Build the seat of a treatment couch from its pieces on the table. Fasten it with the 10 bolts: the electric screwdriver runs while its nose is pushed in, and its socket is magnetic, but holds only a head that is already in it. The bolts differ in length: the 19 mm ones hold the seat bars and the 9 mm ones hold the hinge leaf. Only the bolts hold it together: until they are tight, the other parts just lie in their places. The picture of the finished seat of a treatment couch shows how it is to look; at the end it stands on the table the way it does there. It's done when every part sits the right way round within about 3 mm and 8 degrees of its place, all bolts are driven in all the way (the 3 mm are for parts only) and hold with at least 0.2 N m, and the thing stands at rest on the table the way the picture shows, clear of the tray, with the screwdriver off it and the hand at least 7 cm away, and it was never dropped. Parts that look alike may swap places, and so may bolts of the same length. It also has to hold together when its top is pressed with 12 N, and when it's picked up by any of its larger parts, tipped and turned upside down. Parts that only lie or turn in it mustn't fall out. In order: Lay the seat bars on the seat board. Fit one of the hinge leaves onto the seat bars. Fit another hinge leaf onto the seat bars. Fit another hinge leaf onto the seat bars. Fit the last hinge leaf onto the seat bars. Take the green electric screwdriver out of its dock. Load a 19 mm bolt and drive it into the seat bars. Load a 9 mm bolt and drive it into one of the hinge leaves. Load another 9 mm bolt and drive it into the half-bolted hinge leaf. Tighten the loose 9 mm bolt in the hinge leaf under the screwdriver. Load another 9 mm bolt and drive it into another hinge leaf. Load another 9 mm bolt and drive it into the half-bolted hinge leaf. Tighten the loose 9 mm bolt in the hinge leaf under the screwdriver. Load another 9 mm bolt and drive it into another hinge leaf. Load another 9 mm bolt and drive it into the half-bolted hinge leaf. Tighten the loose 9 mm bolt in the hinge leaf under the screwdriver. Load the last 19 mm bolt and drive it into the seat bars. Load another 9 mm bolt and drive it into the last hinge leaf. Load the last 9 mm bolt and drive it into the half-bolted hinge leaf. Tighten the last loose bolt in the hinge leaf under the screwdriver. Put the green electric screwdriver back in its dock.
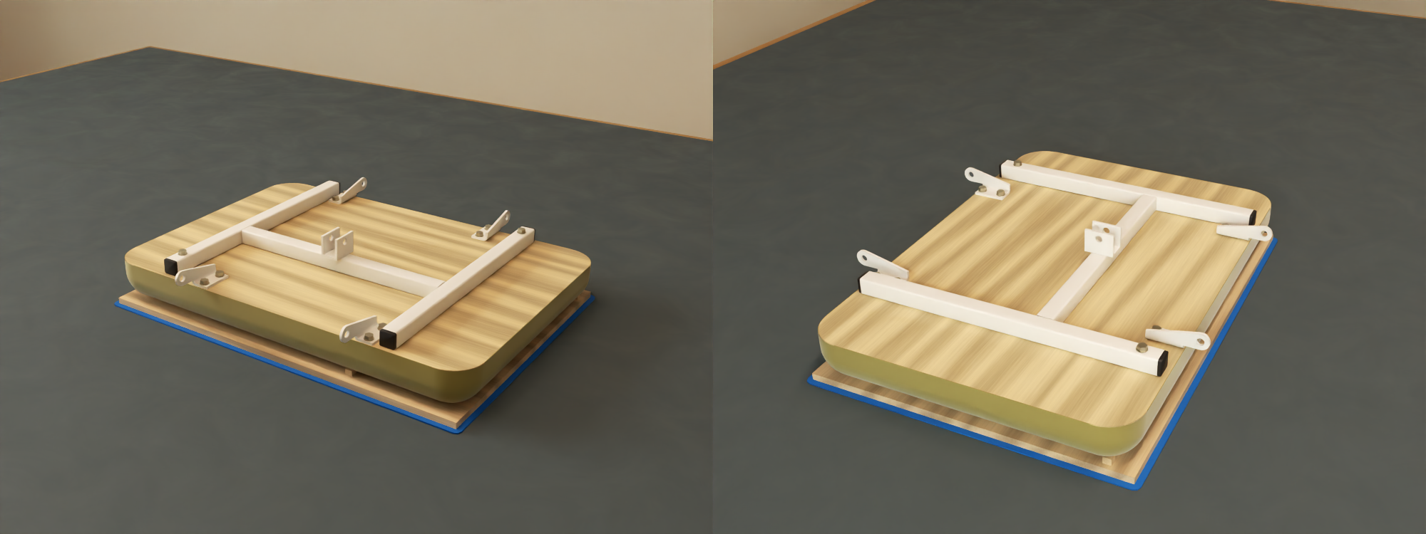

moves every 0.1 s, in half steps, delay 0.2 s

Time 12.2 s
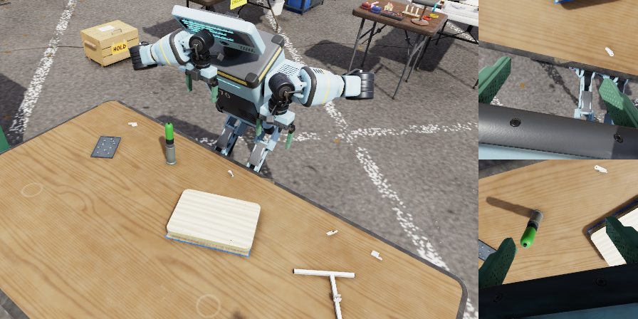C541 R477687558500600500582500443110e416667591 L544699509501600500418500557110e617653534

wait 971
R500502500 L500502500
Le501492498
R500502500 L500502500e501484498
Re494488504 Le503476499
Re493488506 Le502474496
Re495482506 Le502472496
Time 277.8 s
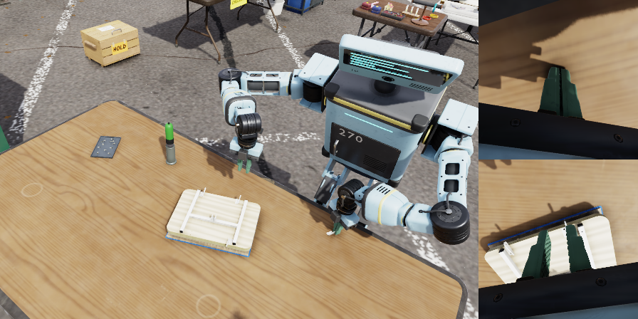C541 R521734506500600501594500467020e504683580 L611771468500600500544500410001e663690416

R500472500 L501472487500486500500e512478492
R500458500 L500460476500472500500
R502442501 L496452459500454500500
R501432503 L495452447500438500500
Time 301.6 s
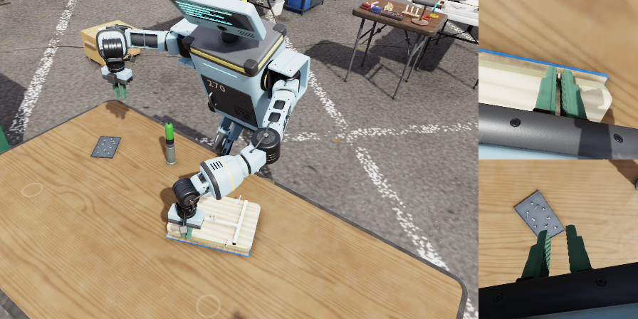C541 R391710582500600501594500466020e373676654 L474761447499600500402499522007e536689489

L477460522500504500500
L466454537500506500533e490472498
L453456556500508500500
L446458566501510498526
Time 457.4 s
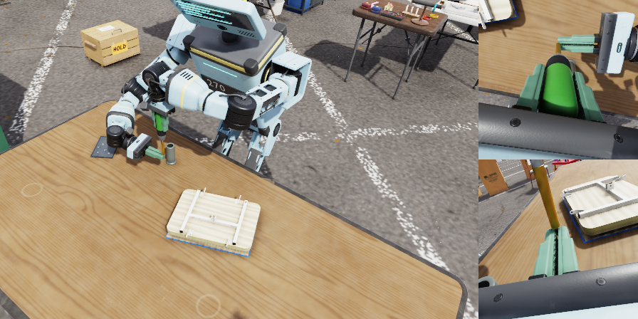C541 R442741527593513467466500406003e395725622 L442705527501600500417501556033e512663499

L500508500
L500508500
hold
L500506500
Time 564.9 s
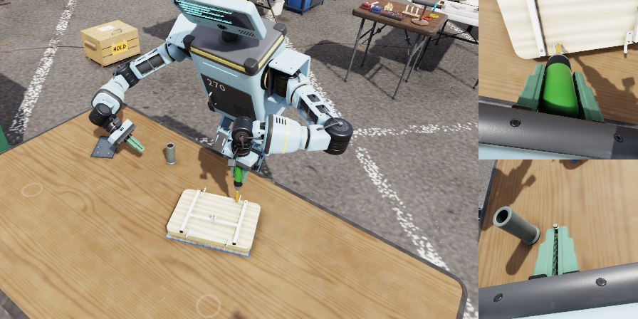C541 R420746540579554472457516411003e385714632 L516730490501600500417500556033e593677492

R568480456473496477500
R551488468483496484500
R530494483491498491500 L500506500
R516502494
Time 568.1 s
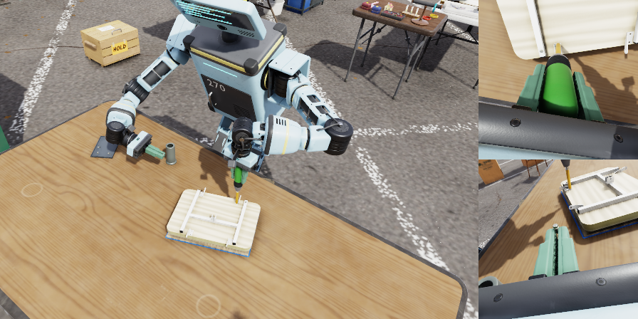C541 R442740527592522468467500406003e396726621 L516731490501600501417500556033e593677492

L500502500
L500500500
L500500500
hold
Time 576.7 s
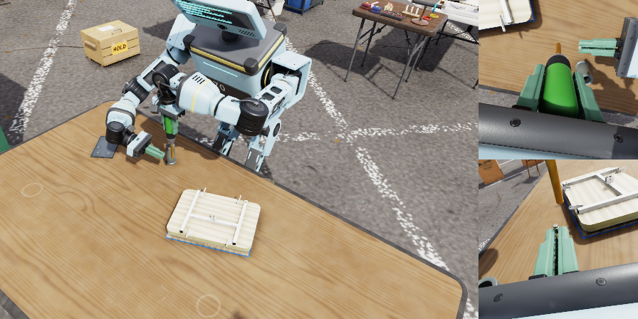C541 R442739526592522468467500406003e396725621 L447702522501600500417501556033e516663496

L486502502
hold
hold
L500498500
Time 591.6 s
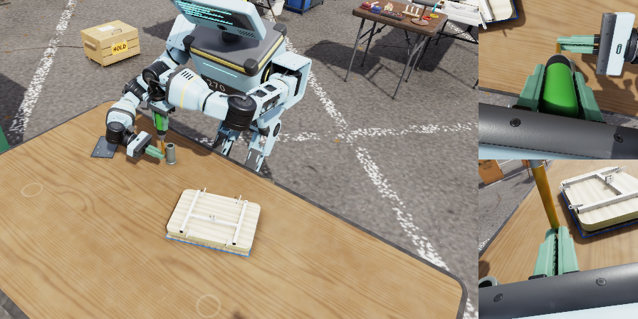C541 R442740526592523468467500406003e396726621 L442705526501600500417500556033e512664499

R503496499494500484500
R503494499492500479500
R502496501492500479500 L500504500
R502496501493500482500 L499508502
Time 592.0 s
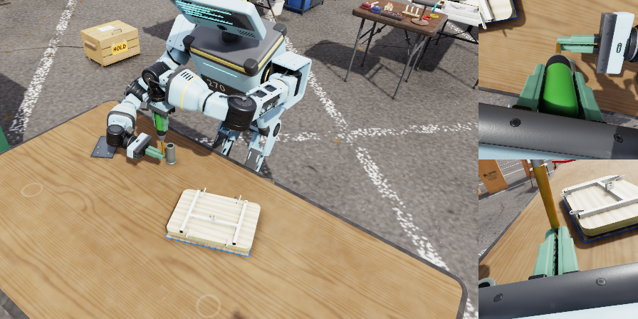C541 R442740526594511467467500406003e399729621 L442705526501600501417500556033e512664499

R503498499496500485500 L499510502
R501496498497500492500 L498510499
R503494499497500497500
L501506498
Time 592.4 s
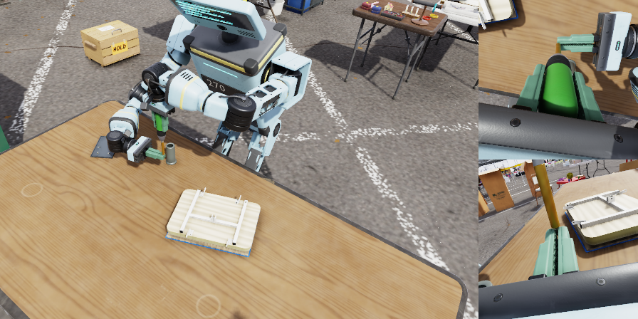C541 R443740526594500466466500406003e402732621 L442706527501600500417501556033e512664499

hold
R500498500 L502504501
R500496500 L502500501
L502496501
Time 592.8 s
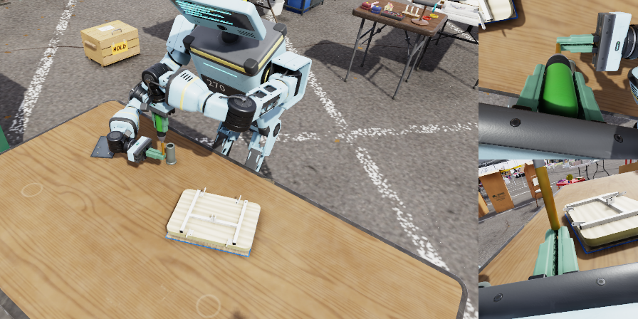C541 R443740526594500466466500406003e402732621 L442706526501600501417500556033e512664499

L503494499
hold
hold
L500500500
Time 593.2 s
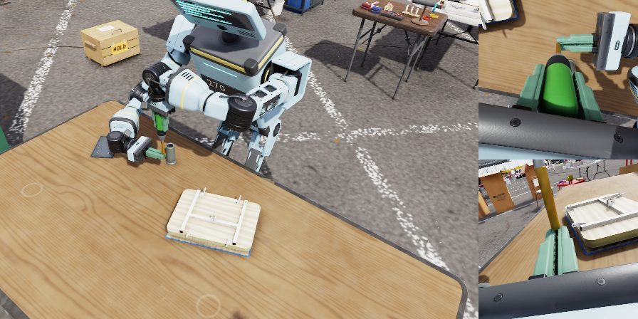C541 R443739526594500466466500406002e402732621 L442705526500600500417500556033e513664498

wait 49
R500500500500500500506
hold
hold
hold
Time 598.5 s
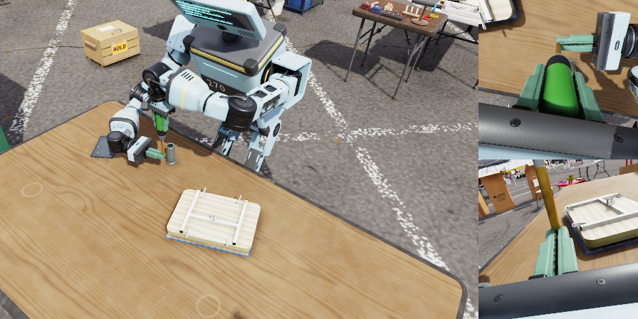C541 R443739526594500466466500406007e402732621 L442705526500600500417500556033e512664498

hold
R497500503 L501494503
R489500504 L501490503
R477504512500500504500 L504482500
R462508520500500511500 L508478497
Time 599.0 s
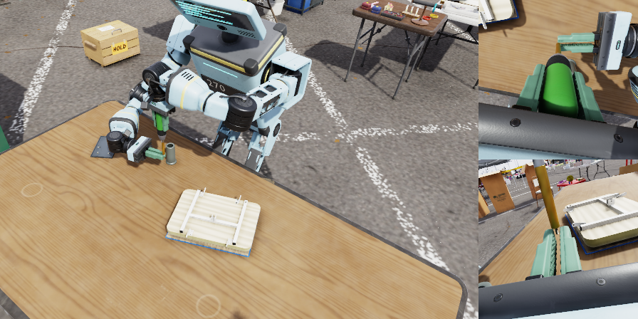C541 R442739526594500466466500406007e402732621 L442704527501600500417500556033e512664499

R448514534498498523500 L518482488
R437522544496496538500 L532492477
R428528553495494550500 L548508467e550504472
R425536561497492560500 L560524459
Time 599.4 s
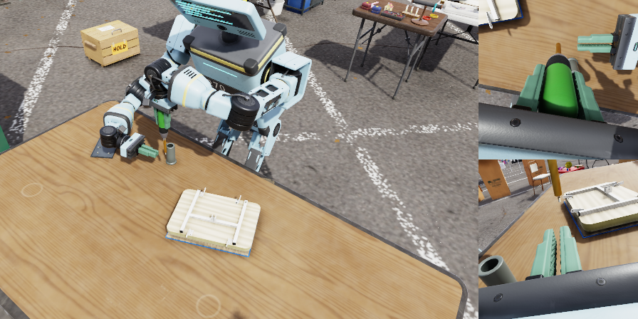C541 R431743533593516467468492405007e396727626 L446701524501600500417500556033e516663496

R420536565497490565500 L566532455
R417532568497486565500 L571538455
R413522568499482565500e456442548 L572536451
R413518566501480566500 L574538448e586520475
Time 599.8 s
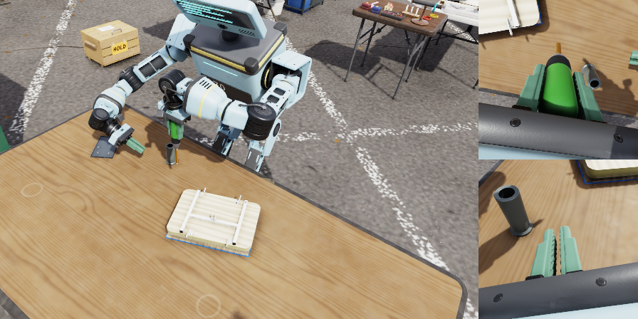C541 R416749545581551472480479404007e388718635 L459707516500600500417500556033e527666491

R413514566504478565500 L570538450
R413508566507476562500 L563536456
R415516567511476560500 L552540466
R416522565511476560500 L540534474
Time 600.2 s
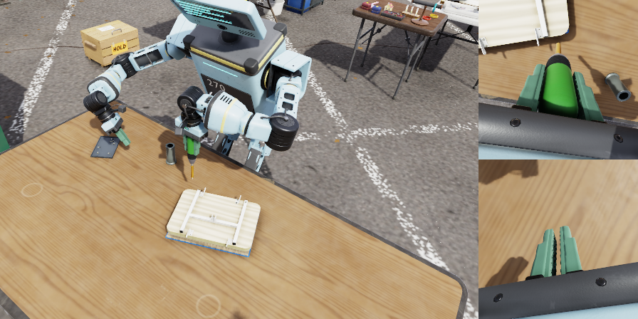C541 R396753560550585483507476403007e380706645 L474715505500600501417500556033e546671485

R425532561510476551500 L524524485
R436542550510480542500 L511514494
R452546538509486533500 L503506499
R471542522506490520500
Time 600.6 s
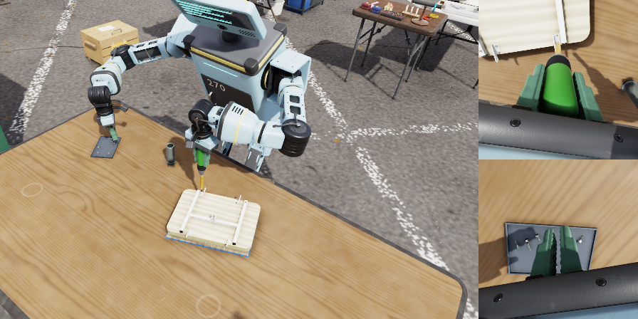C541 R377760575510599497533494406007e378699653 L482723500501600501417500556033e557676484

R484532511504496511500
R494522504
R500510500500500500500
R500504500
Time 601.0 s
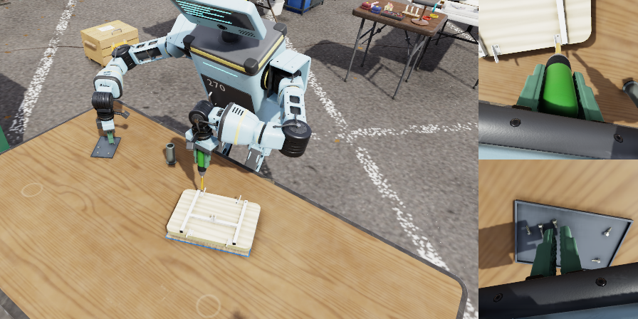C541 R373767578500600500537500407007e379701654 L482723500501600501417500556033e557676484

hold
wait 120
R500502500
R497508501
R497512501
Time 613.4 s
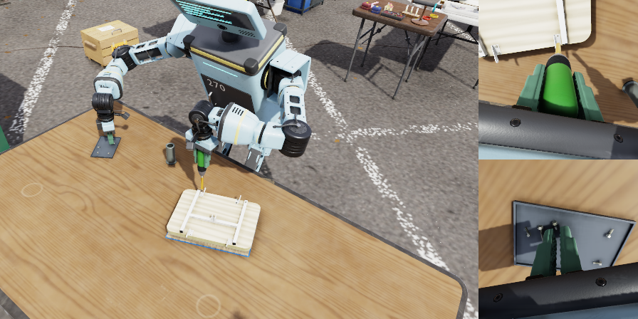C541 R373768578500600500537500407007e379701654 L482723500501600501417500556033e557676484

R499512502
R499508502
R499506502
hold
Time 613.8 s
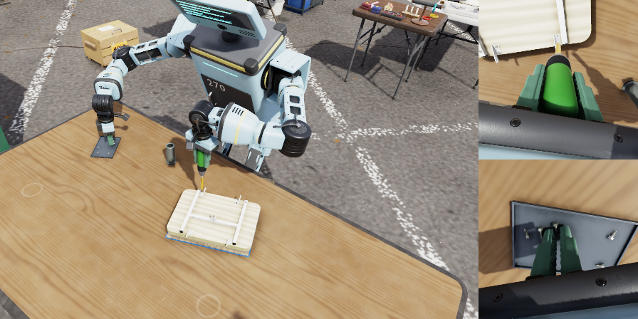C541 R372770578500600500537500407007e379702654 L482723500501600501417500556033e557676484

hold
hold
hold
R500500500
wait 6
R500502500
hold
R500502500
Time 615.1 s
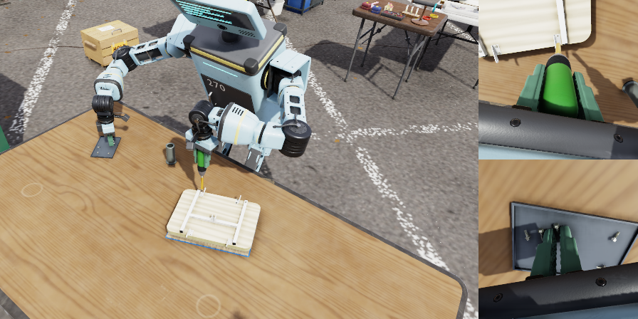C541 R372771578500600500537500407007e380702654 L482723500501600501417500556033e557676484

hold
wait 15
R500502500500500500503
R500502500500500500503
R500502500500500500496
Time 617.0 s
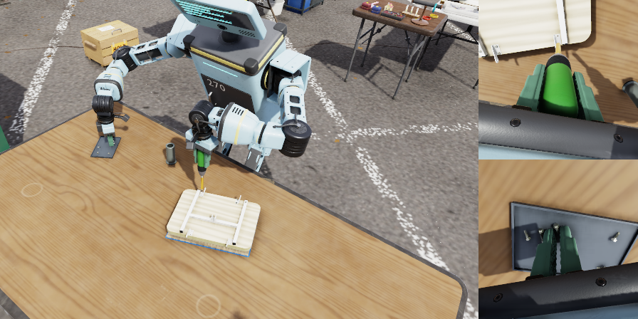C541 R372771578500600500537500407007e380702654 L482723500501600501417500556033e557676484

hold
hold
hold
hold
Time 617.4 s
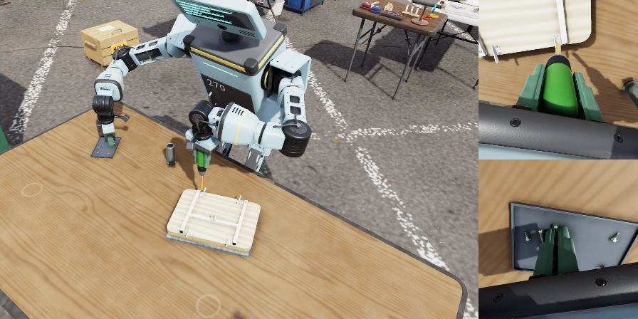C541 R372771578500600500537500407002e380702654 L482723500501600501417500556033e557676484

hold
hold
hold
hold
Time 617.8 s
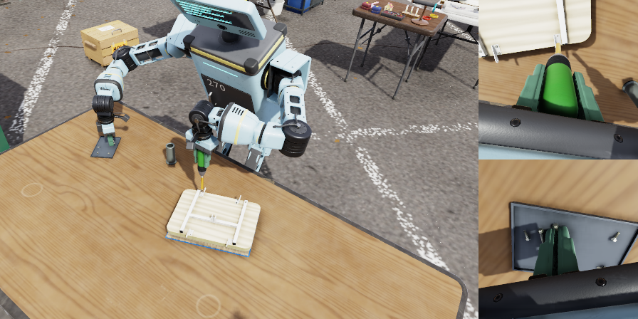C541 R372771578500600500537500407002e380702654 L482723500501600501417500556033e557676484

hold
hold
hold
hold
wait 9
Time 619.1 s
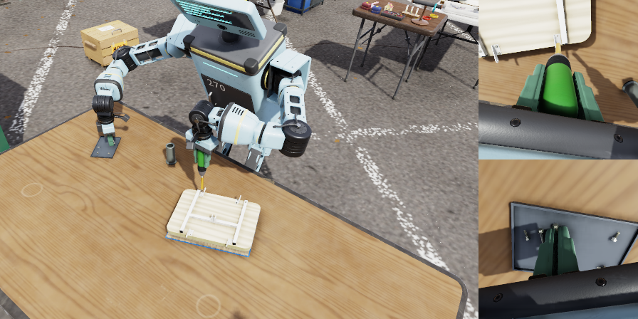C541 R372771578500600500537500407003e380702654 L482723500501600501417500556033e557676484

hold
hold
hold
hold
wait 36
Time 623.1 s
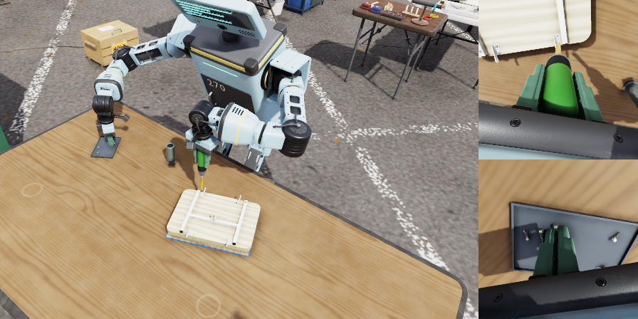C541 R372771578500600500537500407003e380702654 L482723500501600501417500556033e557676484

hold
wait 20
L499502502
L500508504
L499514506
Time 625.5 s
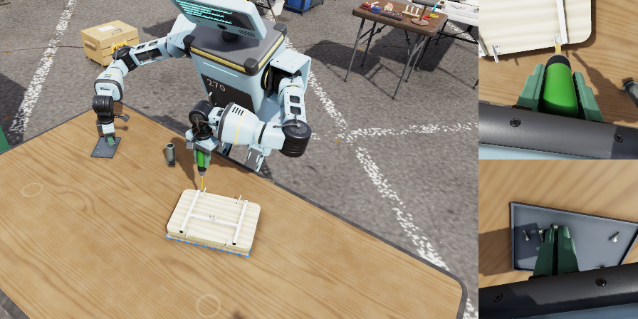C541 R372771578500600500537500407003e380702654 L482723500501600501417500556033e557676484

L500516504
L499512502
hold
L500502500
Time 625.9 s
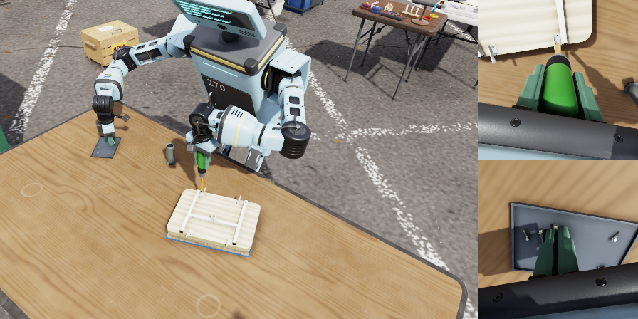C541 R372771578500600500537500407003e380702654 L482727501501600501417500556033e557677485

L502502501
L502502501
hold
L499500502
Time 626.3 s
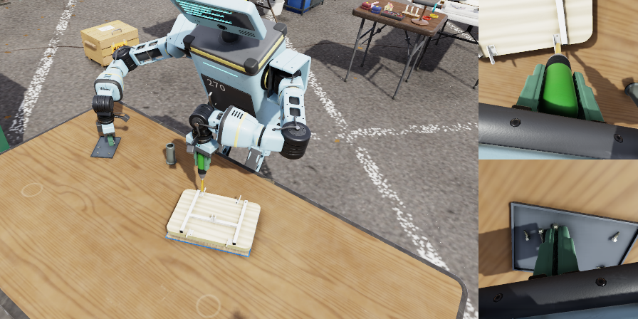C541 R372771578500600500537500407003e380702654 L482727501501600501417500556033e557678485

hold
hold
L499498502
hold
hold
